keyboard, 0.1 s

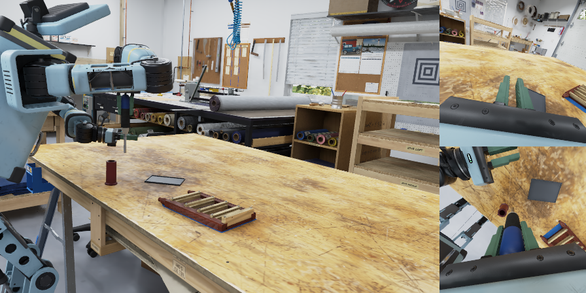R -354 163 1425, 1 100 1, 98 -1 22, 32. L -350 291 1583, 97 7 22, 22 -2 -98, 14. Base. Camera 447, 1 19 98, 100 -6 0

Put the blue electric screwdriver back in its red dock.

R> a9 s8 x32
